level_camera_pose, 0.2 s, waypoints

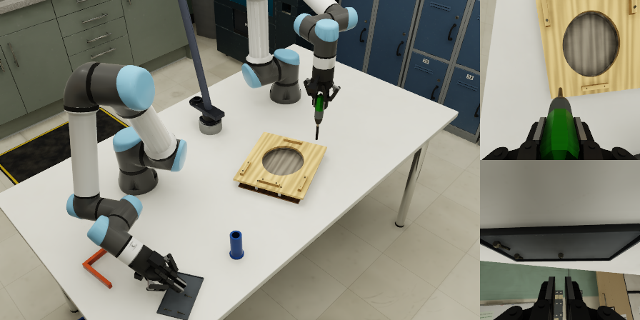R -219 1147 786, 76 58 -28, 34 1 94, 11. L 263 929 1398, 0 100 -2, -85 1 52, 30. Camera 1202, -2 65 76, 100 3 0
R445787446576558472534501594011 L566732600500600498415501552030

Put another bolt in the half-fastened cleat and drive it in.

R447792446577558472534501594011 L566732600500600498415501552018
